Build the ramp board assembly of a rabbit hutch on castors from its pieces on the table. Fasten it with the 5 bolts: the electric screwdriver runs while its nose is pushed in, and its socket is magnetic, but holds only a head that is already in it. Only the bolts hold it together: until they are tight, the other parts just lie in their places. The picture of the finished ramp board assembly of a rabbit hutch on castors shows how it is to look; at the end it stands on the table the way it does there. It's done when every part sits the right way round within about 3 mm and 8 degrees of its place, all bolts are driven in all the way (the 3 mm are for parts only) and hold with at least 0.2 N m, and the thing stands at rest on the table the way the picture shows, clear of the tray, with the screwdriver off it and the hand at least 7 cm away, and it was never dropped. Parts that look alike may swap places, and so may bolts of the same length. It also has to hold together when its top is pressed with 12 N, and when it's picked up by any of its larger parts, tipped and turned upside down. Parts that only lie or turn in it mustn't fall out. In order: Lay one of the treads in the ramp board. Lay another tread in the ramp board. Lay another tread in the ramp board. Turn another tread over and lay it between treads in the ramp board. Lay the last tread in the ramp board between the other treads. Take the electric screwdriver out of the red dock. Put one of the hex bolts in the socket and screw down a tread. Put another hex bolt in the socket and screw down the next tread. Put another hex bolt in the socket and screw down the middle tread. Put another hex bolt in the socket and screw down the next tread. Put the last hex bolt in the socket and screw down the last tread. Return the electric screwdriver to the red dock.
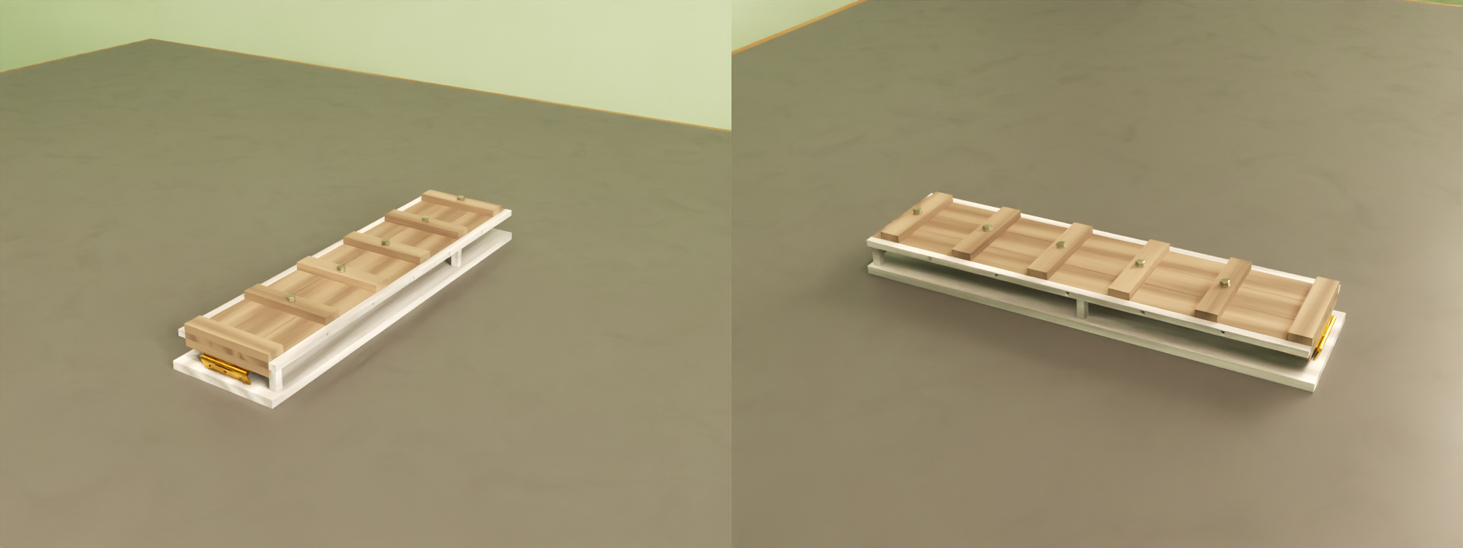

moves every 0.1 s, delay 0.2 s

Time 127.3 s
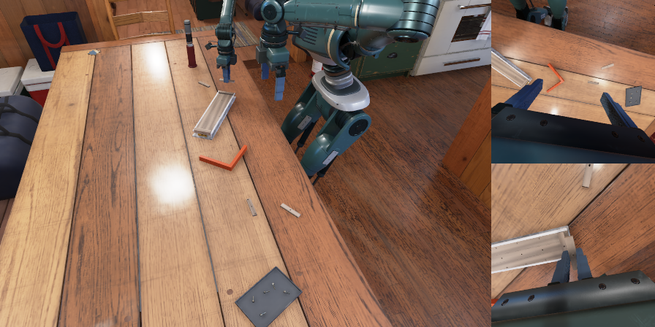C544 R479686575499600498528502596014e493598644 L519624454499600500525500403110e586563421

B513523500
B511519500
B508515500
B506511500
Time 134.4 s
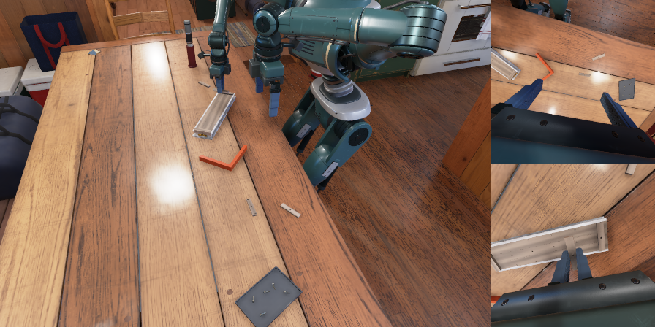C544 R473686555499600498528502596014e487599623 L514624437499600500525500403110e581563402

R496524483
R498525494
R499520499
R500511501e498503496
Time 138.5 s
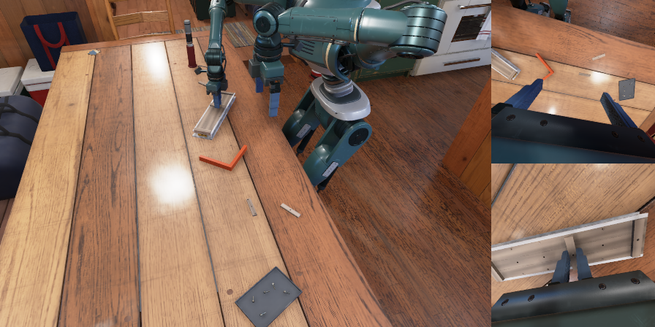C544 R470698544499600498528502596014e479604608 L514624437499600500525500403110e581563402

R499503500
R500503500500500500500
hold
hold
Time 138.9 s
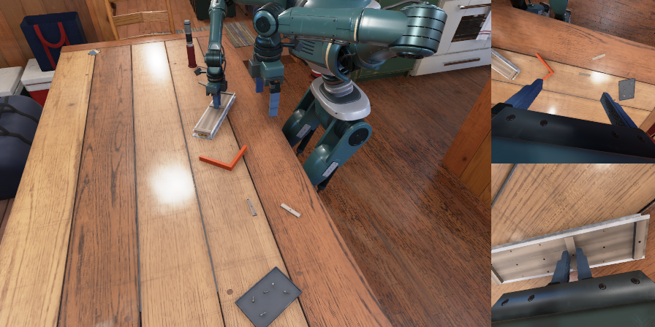C544 R470699544498600499528502596014e479604608 L514624437499600500525500403110e581563402

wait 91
L500501499500499500500
L500501496500496500500
L501502492499493501500
L502504488499490501500e508501500
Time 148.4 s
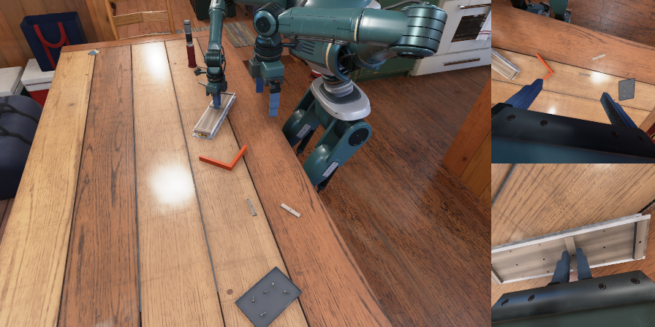C544 R470699544499600498528502596014e479605608 L514624437499600500526500403110e581563402

L503506485499487501500
L503507483499484501500e511503499
L505509480499482501500
L506510477498479501500e514505499
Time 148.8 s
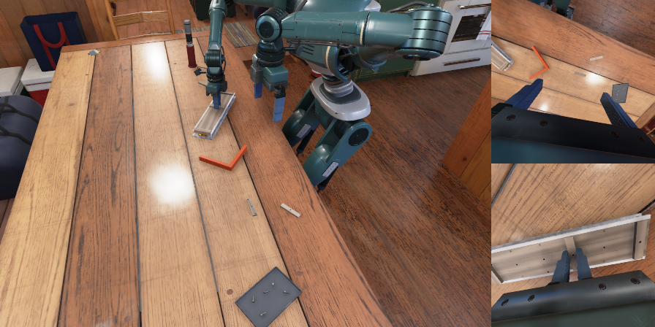C544 R470699544499600498528502596014e479605608 L515625432498600499540500408110e584564402

L507512476498477502500e515504499
L508514476499475502500
L510517476500474502500e517510497
L512519475500472502500
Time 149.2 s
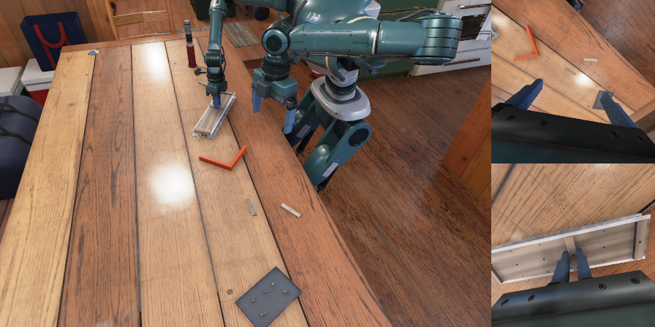C544 R470699544499600498528502596014e479605608 L518630423496600496566499425110e590567401

L512520477500472502500
L513523479500472501500e514514498
L513526482501472501500e513515498
L513527485501472501500e512517497
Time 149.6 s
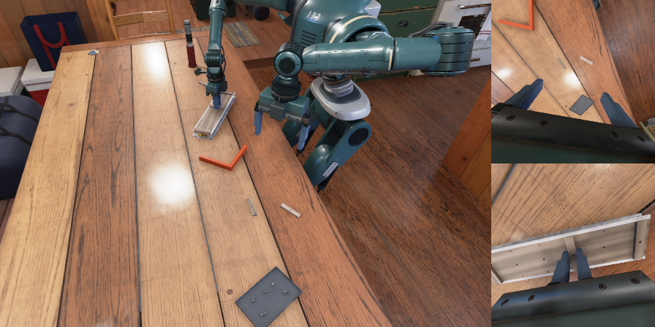C544 R470699544499600498528502596014e479605608 L522638412495600495591502458110e598572400

L512528488501473500500e510518497
L511529491502474500500e509519497
L511530494502474500500e508520497
L509529497502476500500e506518496
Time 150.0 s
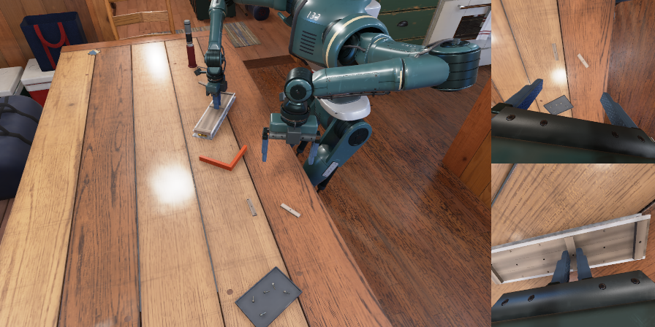C544 R470699544499600498528502596014e479605608 L528649405496600495600504498110e603579399

Re500503501 L508530500502478500500e503518496
L507528502501479499500e502517497
L506527504501481499500e500517497
L504524505501483499500e500516497
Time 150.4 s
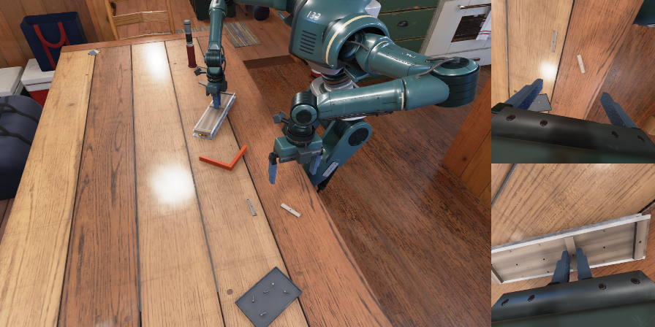C544 R470699544499600498528502596014e479605608 L532662403497600497594504535110e606587397

L503522506501485500500
L503521507501486499500e498512498
L503518507501488499500
L502515506500490499500e498511498
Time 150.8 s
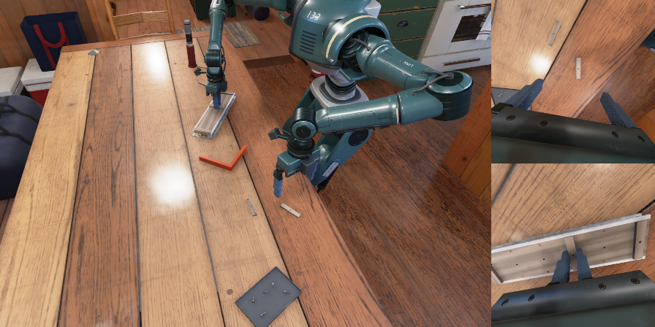C544 R470699544499600498528502596014e479606608 L534673405498600499581502558110e605594396

L502513505500492499500
L500511505500493500500
L501509504500494500500
L501505503500496500500
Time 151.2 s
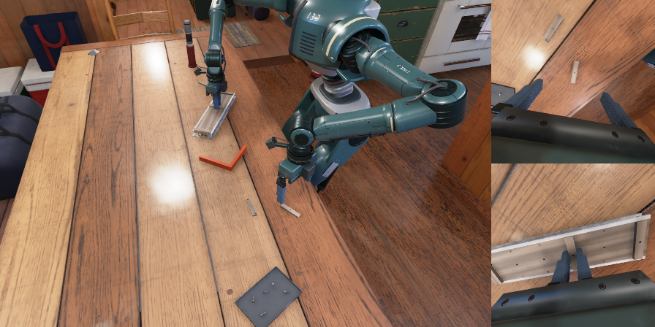C544 R470699544499600498528502596014e479606609 L535680408500600499571501570110e604598395

L500503501
hold
hold
hold
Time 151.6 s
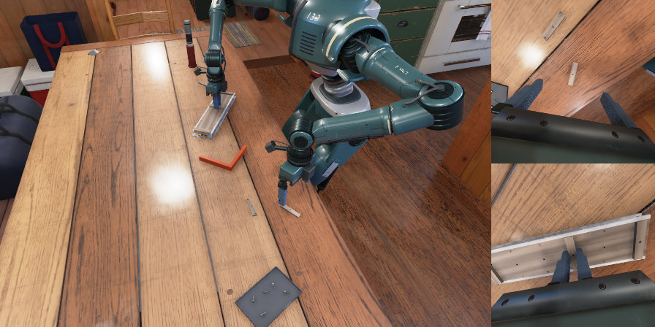C544 R470699544499600498528502596014e479606609 L535683409500600499566501575110e603599395

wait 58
R500501500500500500514
R500501500500500500512
R500501500
hold
L500500500500500500460
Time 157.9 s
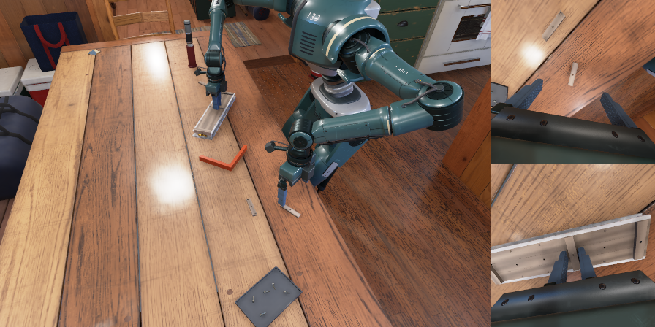C544 R470699544499600498528502596025e479606608 L535683409500600499567501575110e603599395

R500496500 L500505500500500500460
R500490500 L500512500500500500460
R500483500 L500520501500500500460
R500479500 L500527501500500500460
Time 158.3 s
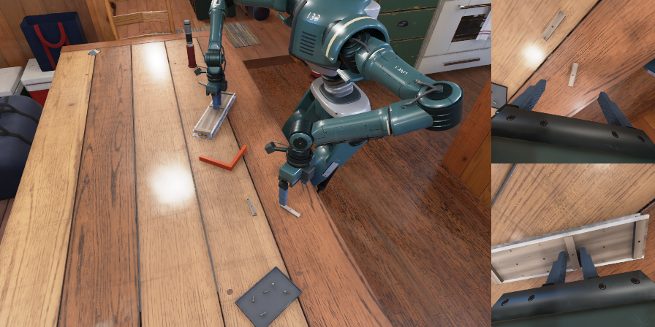C544 R470698544499600498528502596026e479606609 L535685409500600499567501575095e603599395

R499482500 L500531500500500500460
R499488500 L501531500500500500460
R500494500 L500526500500500500464
L500520500
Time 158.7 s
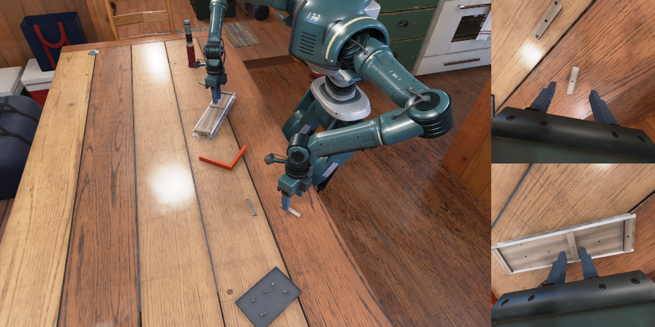C544 R470690544499600498528502596026e480602611 L535697409500600499567500575059e599603393

L500514500
L500509499
L500505499
R500500500 L500502500
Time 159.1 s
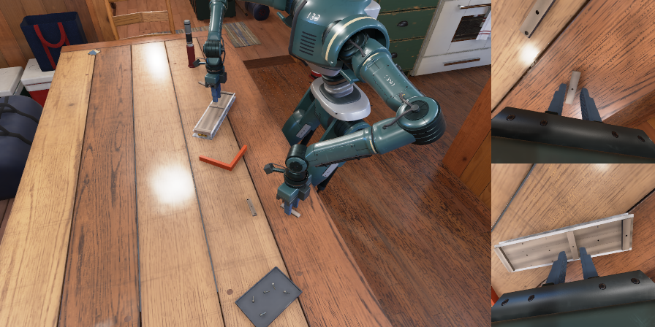C544 R470689544499600498528502596026e480601611 L535705409500600499567500575027e596607393

hold
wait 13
L499501500
hold
L499501500
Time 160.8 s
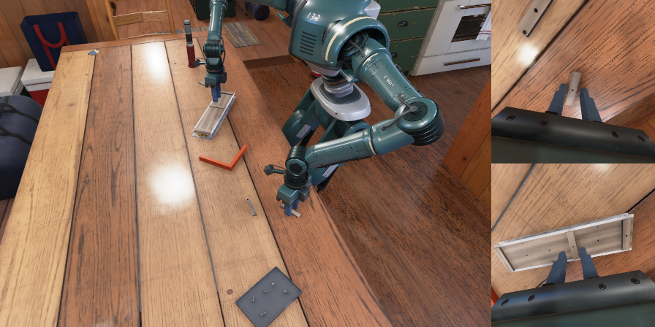C544 R470689544499600498528502596026e480601611 L535705409500600499567500575027e595608393

L499501500500500500495
hold
L500500500500500500495
hold
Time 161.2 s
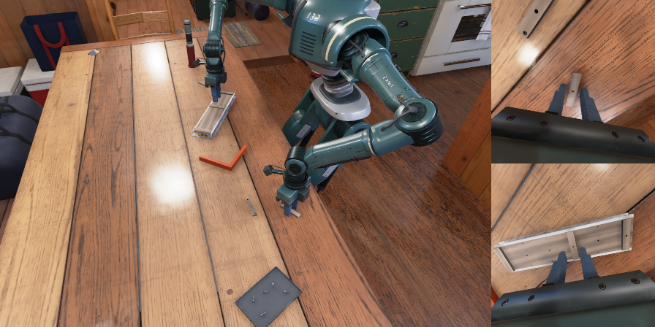C544 R470689544499600498528502596026e480601611 L535706409500600499567500575024e595608393

L500500500500500500495
hold
L500500500500500500496
hold
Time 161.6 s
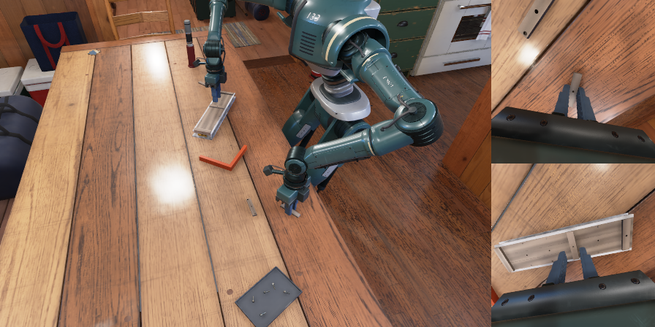C544 R470689544499600498528502596026e480601611 L535706409500600499567500575014e595608393

L500500500500500500496
L500500500500500500505
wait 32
R500496503 L500495500
R500490508 L500487500
R499481516 L499476502500499500500
R499471524 L497467506
R499465529501500500500e519482529 L489468516500498500500
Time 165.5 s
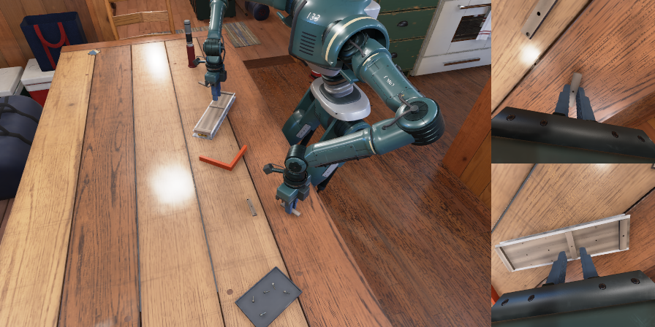C544 R470687546499600498528502596026e481600613 L535703409500600499567500575013e596607393

R499466529 L480479530500496500500
R499473523501500499500 L473490540500496500500
R499482516 L471495543500495499500
R500490508 L471497542500495500500
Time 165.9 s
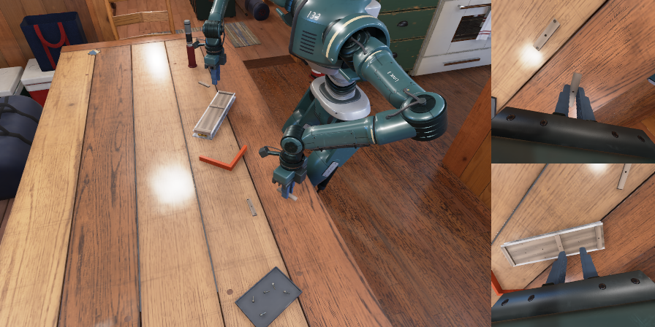C544 R469674557498600499528502596026e489594625 L530691416500600499564501577013e595606393

L471499543500495500500
L470499544500495500500
L470498544500495500500e451526511
L470498544500495501500
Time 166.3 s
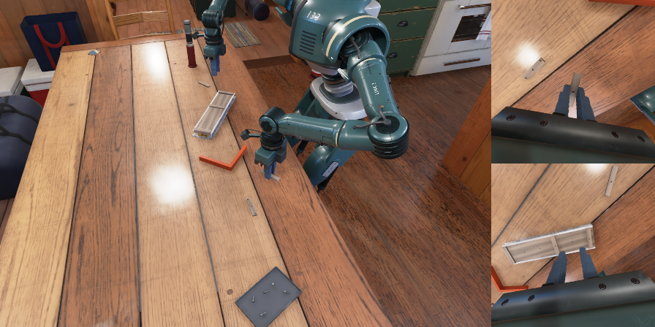C544 R469668561499600499528501596026e493593630 L517690435501600499558500581013e578620393

L471498544500495501500
L471498543500495500500
L471498544500495500500
L470498545500495500500
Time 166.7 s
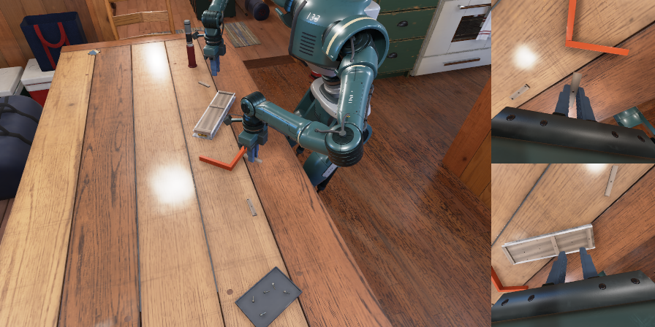C544 R469668561499600499528501596026e493593630 L504689453500600499552501586013e557630400

L470499544500495501500
L470499544500495501500
L470498544500495501500
L471498543500495500500
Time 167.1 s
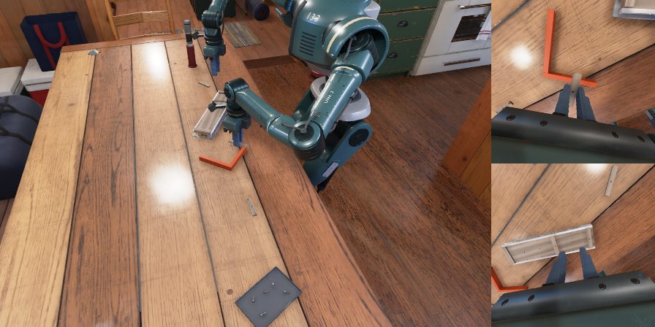C544 R469668561499600499528501596026e493593630 L491688473500600499545501589013e538637413

L470499543501495500500
L470499544501495501500
L471498544500495501500
L471498544500495501500
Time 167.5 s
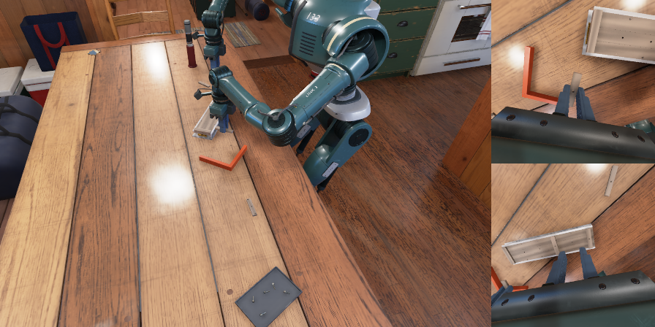C544 R469668561499600499528501596026e493593630 L478688491501600499538500593013e522639431

L471499543500495501500
L476508534500496501500
L486521520
L493527508501499501500
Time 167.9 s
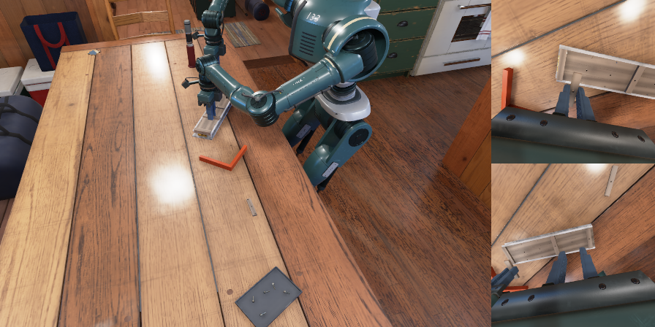C544 R469668561499600499528501596026e493593630 L465687510501600499530501595013e512637452

L498524502
L499515500
hold
hold
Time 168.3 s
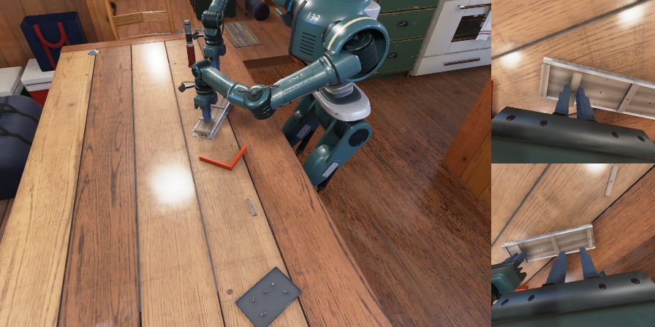C544 R469668561499600499528501596026e493593630 L461697516500600499528501596013e512639460

hold
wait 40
L501501500
L501502500500500499500
L501503501
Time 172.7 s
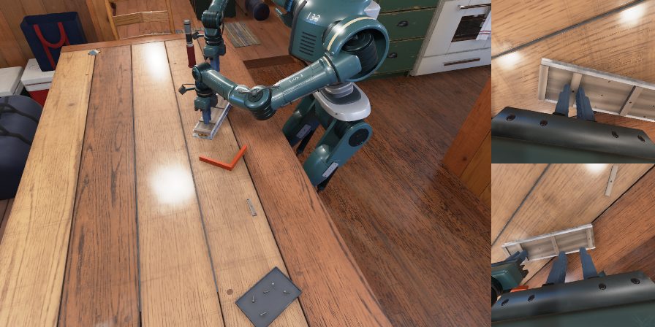C544 R469668561499600499528501596026e493593630 L461698516500600499528501596013e512639460

L501503501500500499500
L501503500
L500502500
hold
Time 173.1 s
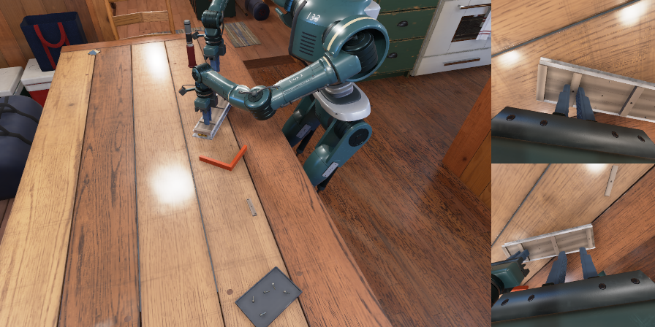C544 R469668561499600499528501596026e493593630 L462699516501600499528501596013e512640460

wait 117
L500501500500500500515
L500501500500500500513
hold
hold
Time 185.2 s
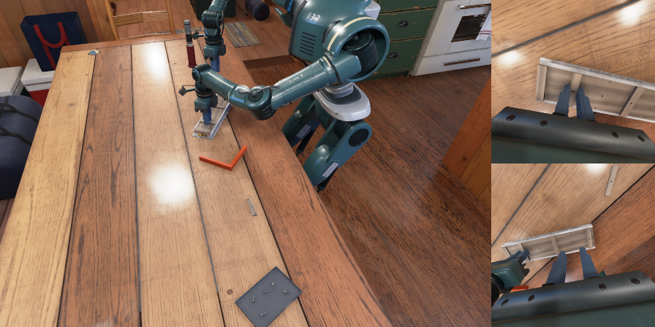C544 R469668561499600499528501596026e493593630 L462699516501600499528500596014e512640461

R500499498499501499504 L500498500
R502496492495503497500e500497500 L500491500
R504492484491506494500 L502482497500498500500
R506488474486509490500 L505477489500493500500
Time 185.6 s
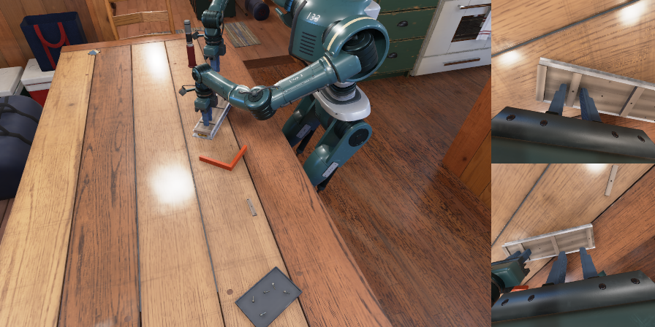C544 R469668561500600499529501596026e493593630 L462699516501600499528500596026e512640461

R508486466482512486500 L509479478500486500504
R508484463480513485500 L513488465500478500500e511509464
R509482461479514484500e500508501 L518497455500473500497
R509480461479514485503 L520501453500471499500
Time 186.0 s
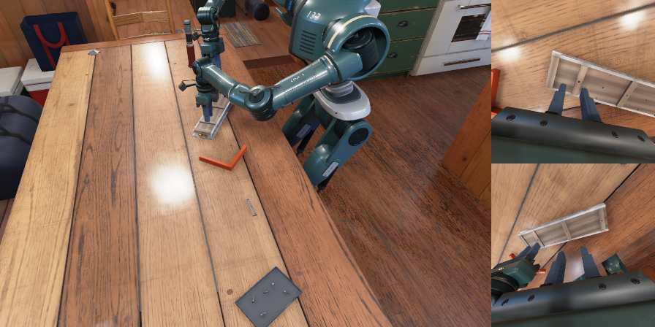C544 R472664551512597479542514590030e492594630 L464691512501600500518500598030e512637454

R508480461479514485500 L519501453500470499500
R507481462478513485494 L519502453500471499500
R507480462478513485500 L519501453500471500500
R507479461478514484500 L519501452499471500500
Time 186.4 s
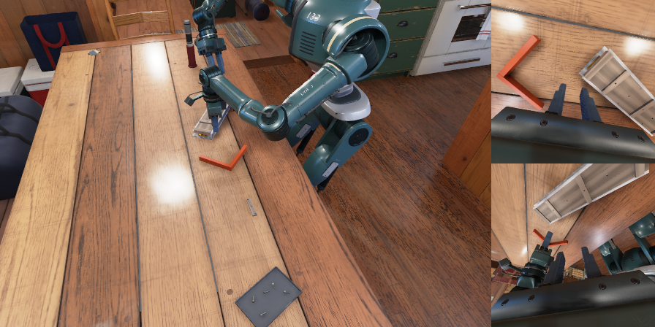C544 R475655534525581447564527572033e492598630 L472690492501600500475500597027e522642436

R506480463480514485504 L518501453499471499500
R504481467481512486500 L519501453500470499500
R503484472484510488500 L520501453500470500500
R503489481489507492500 L519501454500471500500
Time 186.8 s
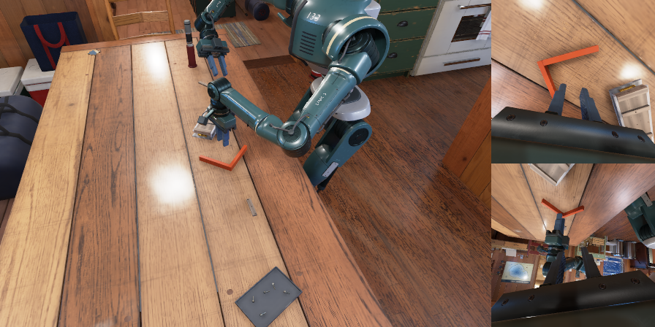C544 R478647518527553420583529547027e491604629 L481690471500600500437500577027e535644420

R502494490493504496500 L518501454500472500500
R501497496 L519500453500471500500
L520500452500471499500
R500500500500500500500 L520501453500471499500
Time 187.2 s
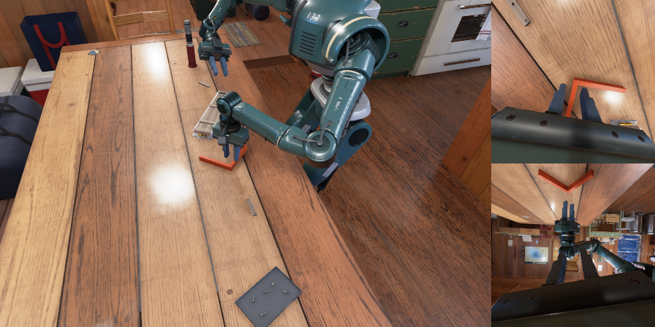C544 R479642509523535409591525533027e491610628 L489690451500600501410500543027e551642408

R500501500 L519502453499471500500
L519503455499472500500
L516508459500475500500
L511519472500483500500
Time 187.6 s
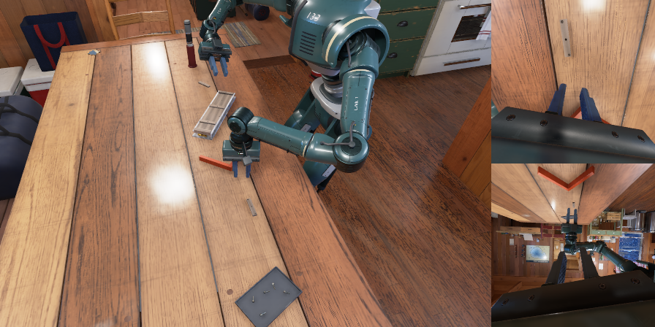C544 R479641509523534409591525532027e491610628 L498691430500600500400500499027e567637400

L506527485500490500500
L502528494
L500523499
L500516500
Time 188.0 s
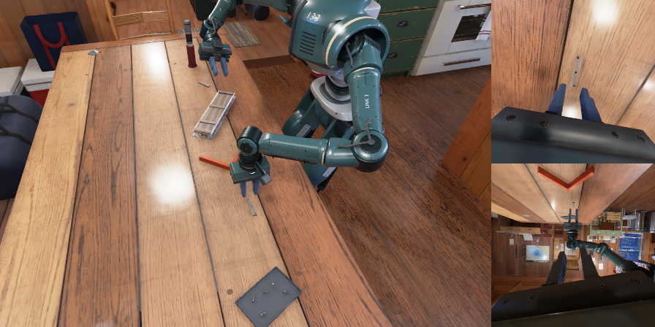C544 R479641509523534409591525532027e491611628 L504698418500600500404500472027e575634398

L500510501
hold
L500501500
hold
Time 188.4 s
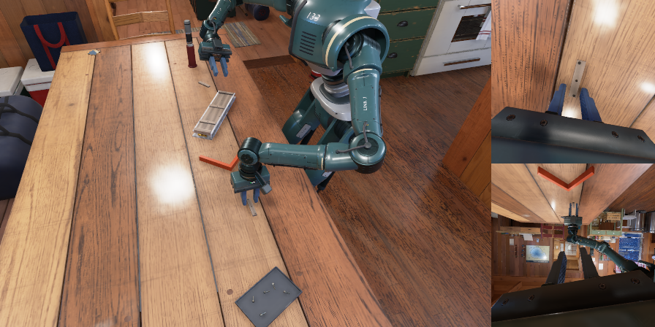C544 R479641509523534409591525532027e491610628 L504705417500600500404500471027e575637399

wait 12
L500500500500500500495
hold
hold
L500500500500500500495
